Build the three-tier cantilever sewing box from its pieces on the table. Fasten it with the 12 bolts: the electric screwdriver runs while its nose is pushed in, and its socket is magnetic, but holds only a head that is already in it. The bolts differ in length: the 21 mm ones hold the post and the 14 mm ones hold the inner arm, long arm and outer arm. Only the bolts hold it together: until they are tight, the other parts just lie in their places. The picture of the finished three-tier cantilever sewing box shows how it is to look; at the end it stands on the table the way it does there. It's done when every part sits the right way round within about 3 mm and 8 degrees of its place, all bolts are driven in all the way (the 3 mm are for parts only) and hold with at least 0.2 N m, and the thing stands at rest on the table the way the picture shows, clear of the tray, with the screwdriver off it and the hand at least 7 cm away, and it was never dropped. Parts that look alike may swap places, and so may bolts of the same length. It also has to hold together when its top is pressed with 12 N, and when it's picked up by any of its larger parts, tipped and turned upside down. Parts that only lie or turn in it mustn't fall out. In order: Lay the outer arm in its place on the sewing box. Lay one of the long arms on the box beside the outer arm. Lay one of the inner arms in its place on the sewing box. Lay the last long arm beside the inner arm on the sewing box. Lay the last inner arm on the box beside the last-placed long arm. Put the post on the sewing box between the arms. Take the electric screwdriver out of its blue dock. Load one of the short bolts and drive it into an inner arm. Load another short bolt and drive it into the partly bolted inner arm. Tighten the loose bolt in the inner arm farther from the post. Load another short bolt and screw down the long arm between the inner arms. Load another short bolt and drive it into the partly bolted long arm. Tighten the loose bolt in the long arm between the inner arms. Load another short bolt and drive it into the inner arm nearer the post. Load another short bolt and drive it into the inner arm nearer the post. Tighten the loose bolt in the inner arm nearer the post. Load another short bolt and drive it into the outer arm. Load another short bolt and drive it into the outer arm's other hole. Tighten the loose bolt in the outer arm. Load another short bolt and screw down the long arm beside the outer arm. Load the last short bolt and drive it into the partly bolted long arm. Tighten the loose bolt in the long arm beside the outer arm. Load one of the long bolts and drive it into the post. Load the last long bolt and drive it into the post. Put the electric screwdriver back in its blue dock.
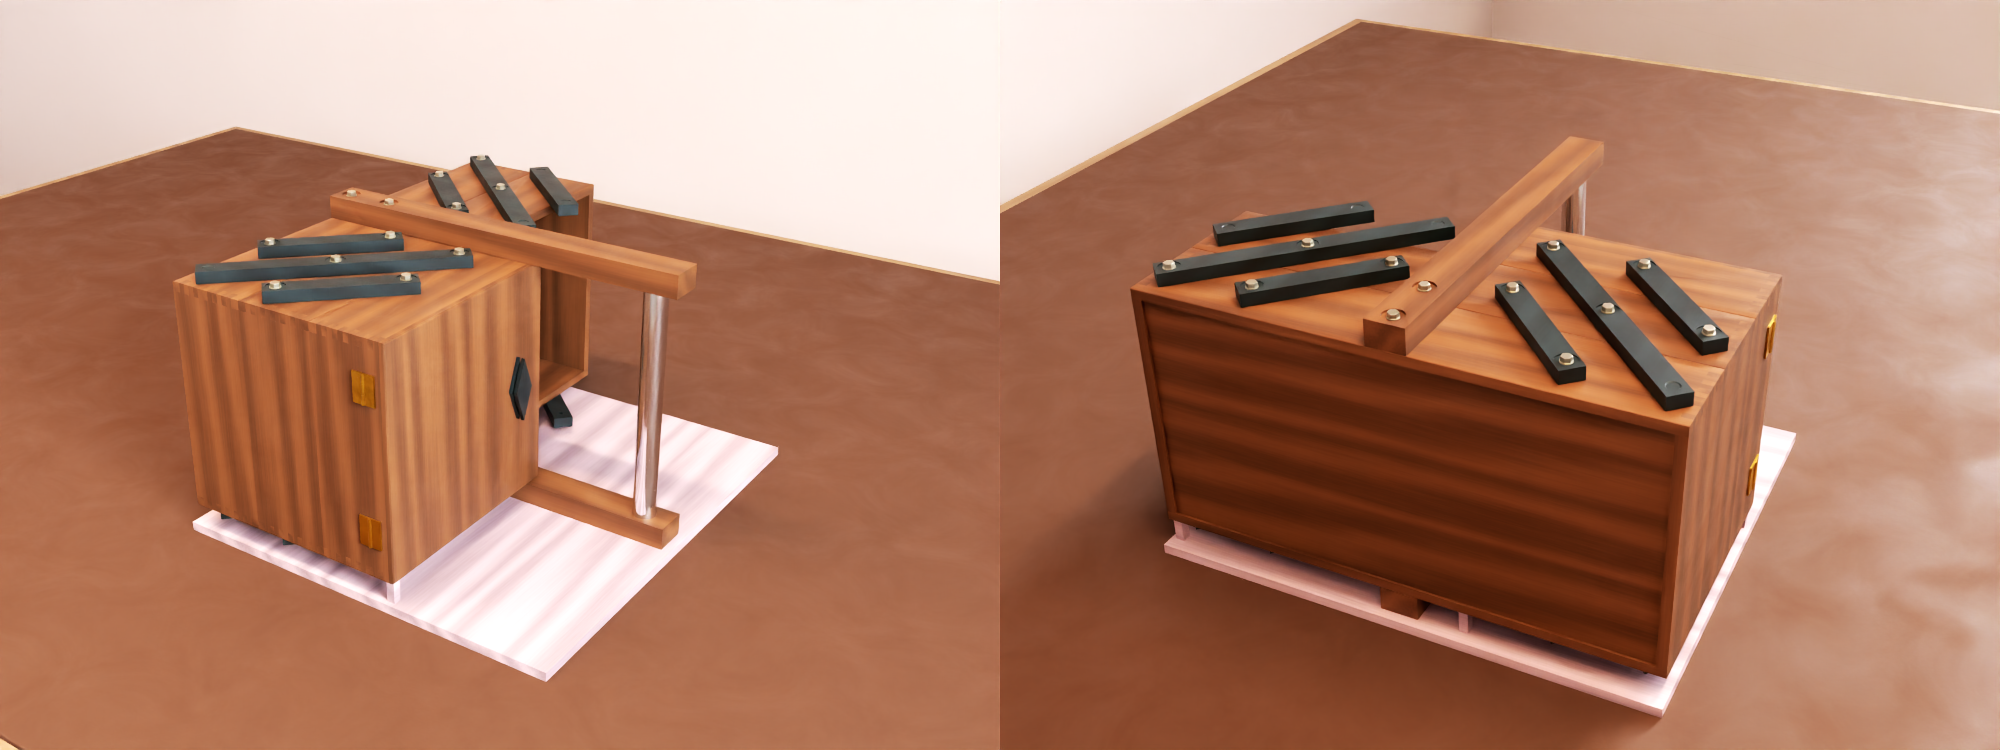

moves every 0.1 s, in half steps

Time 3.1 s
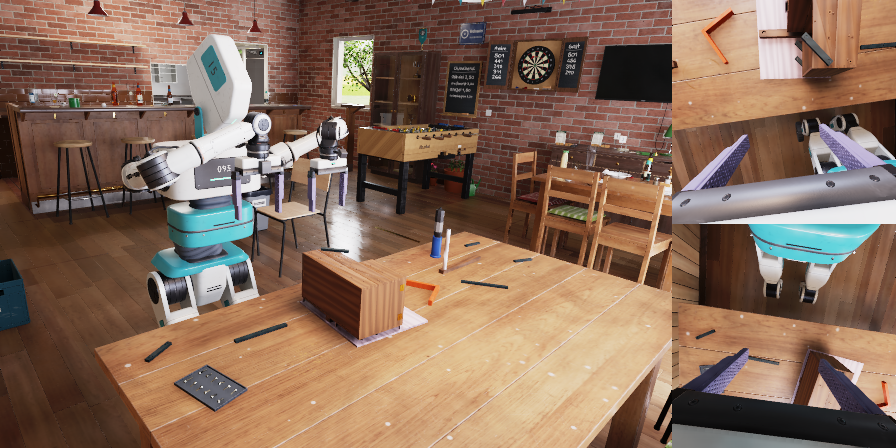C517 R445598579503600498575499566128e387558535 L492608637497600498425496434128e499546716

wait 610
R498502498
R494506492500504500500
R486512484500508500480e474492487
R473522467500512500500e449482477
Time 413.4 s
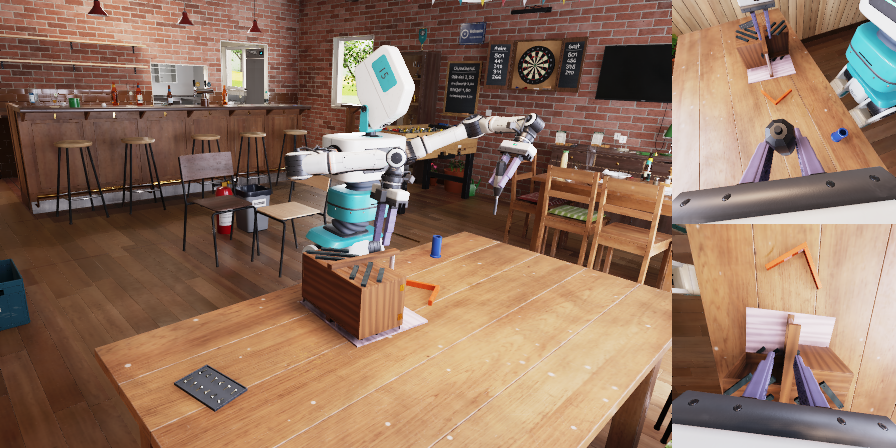C517 R536620587486599490552499415036e468563605 L642585663448582476454497589034e646540746

R466500497500508500500 L481496473500506500500 B483501466
R468500499500508500500 L483498474500506498500 B480501460
R470500501500506500500 L485498476498506498500 B477501454
R468498501500506500500 L481498477498506500500 B473501448
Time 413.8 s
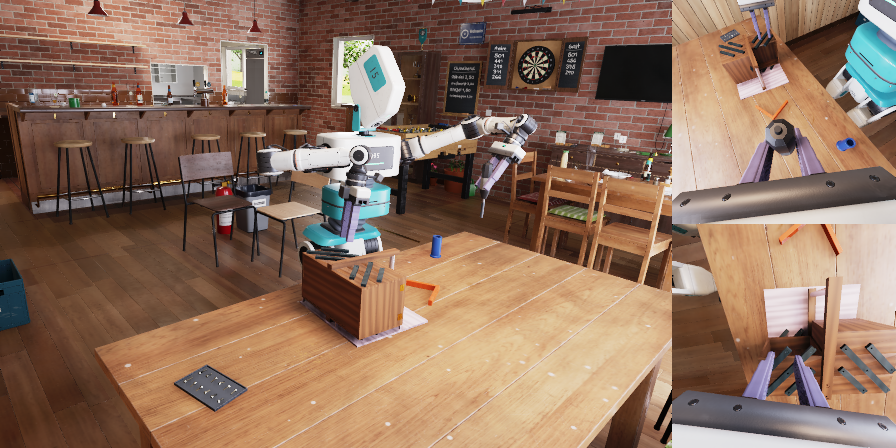C517 R507620593485599492537499407036e442564621 L624585651446583485470497595034e640540732

R468498503500506500500 L479496477500506500500 B470501442
R472498505500504500500 L478496481500506500500 B468502436
R474500505500504500500 L480496483 B465503432
R478500507500504500500 L484498486498504500500 B463503428
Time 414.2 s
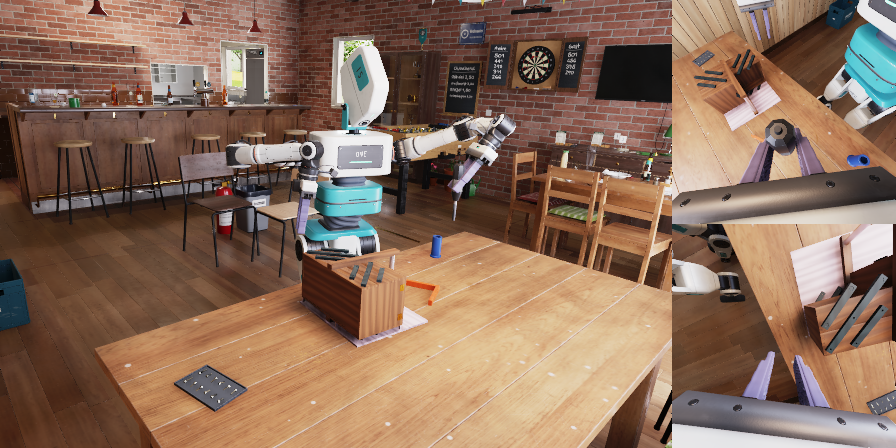C517 R467620612484599496515499401036e411565653 L595585641443582498492497600034e627541715

R482498510500504500500 L484498490 B462502424
R482500508500504500500 L482496492500502500500 B461503421
R484500506 L486498492500502500500 B459503420
R490500506500502502500 L490498496 B458503418
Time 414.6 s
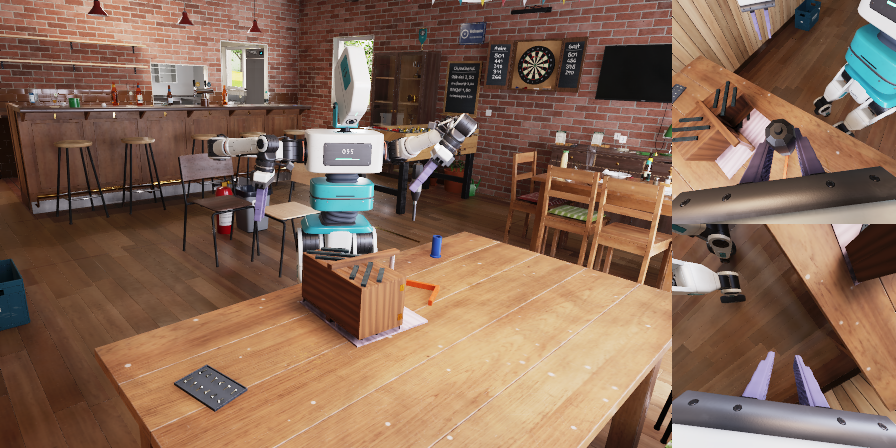C517 R428620645484599500489498401036e384566699 L559585639445582513519497598034e608541702

R494498506 L492496500498502500500 B458503417
R496500506502502500500 L494496500 B458503417
B458503418
L502498500 B459503419
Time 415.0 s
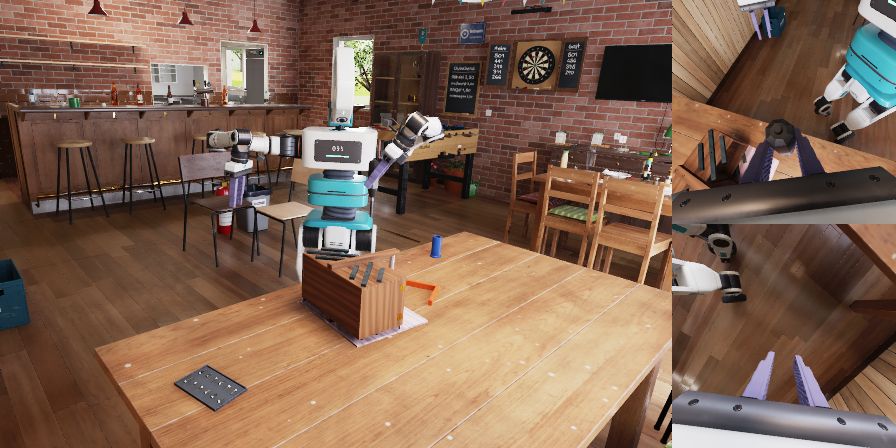C517 R400620687484599505463499407036e371566751 L524585648450583527544497590034e588541697

R504498498 L506498500 B460503421
R506500494 L508498500 B461503423
R506500492500498500500 L512498500500498500500 B463503426
R506500490 L514496498500496500500 B465503430
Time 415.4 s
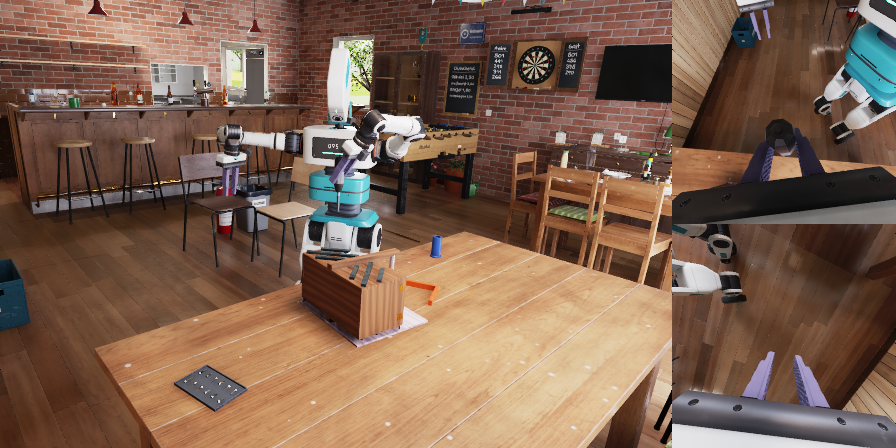C517 R385620731486599509443499418036e372566798 L497585664458583537563497577034e571541697

R508498486500496502500 L518496496500496502500 B467502435
R510498482 L520498497500496502500 B469501440
R509500480500496500500 L522498497500496500500 B472501445
R509500478500496500500 L524498495500496500500 B475501451
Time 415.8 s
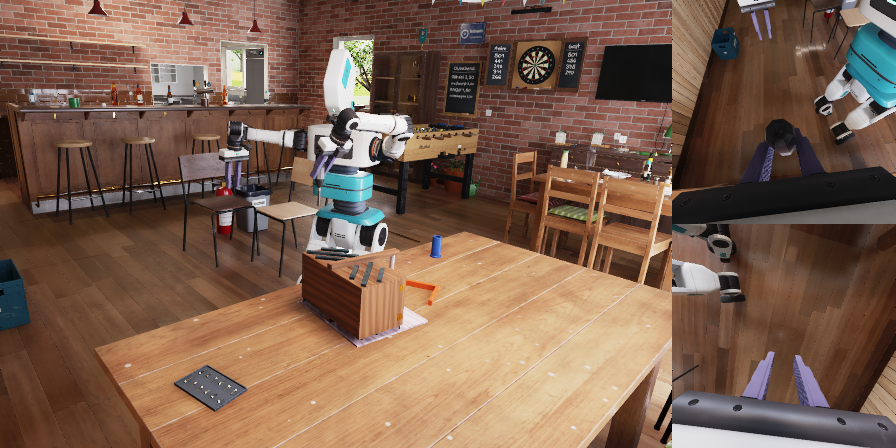C517 R382620764487599511430499429036e380565833 L482585680464583543575498567034e561541699

R511500476500494500500 L526500493502496500500 B479501458
R511500472500494500500 L528500491502494500500 B482501464
R509500470500494500500 L528498489500494500500 B485501471
R509500472500494500500 L530498489500494500500e530492503 B489500478
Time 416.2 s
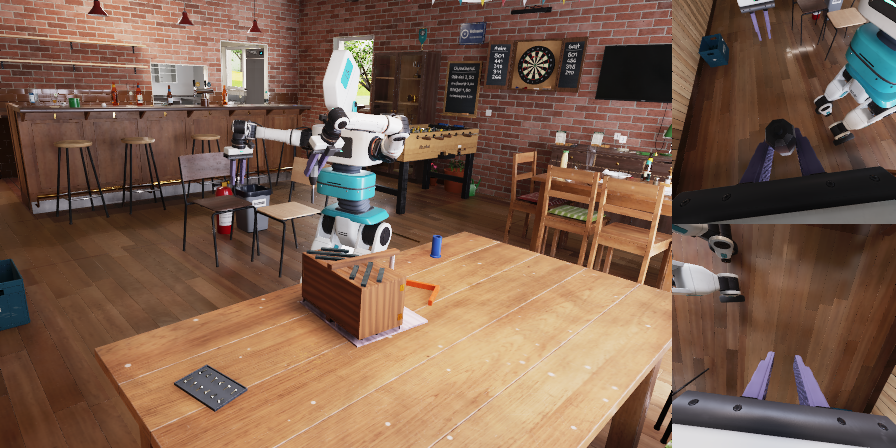C517 R384620780488599512425499433036e387565849 L477585689467582546579497561034e559541701

R509500470500494500500 L530498491500494500500 B493500486
R507500468500494500500 L530498489500494500500 B497500493
R509500468500494500500 L530498489500494500500 B501500498
R509500474500494500500 L526498491500494500500 B507500500
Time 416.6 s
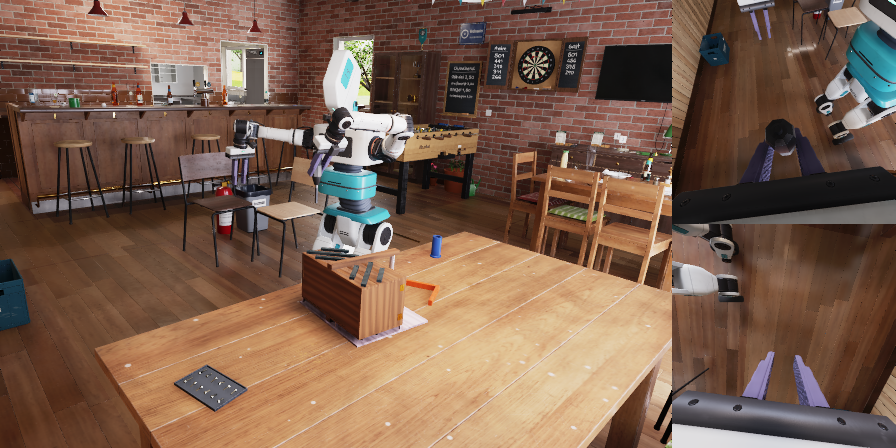C517 R385620778488599511427499432036e389564848 L481585690466582545578498563034e564540702

R504500484 L516498494 B514500500
R500502490500498500500 L508500496 B521500500
B527500500
B533500500
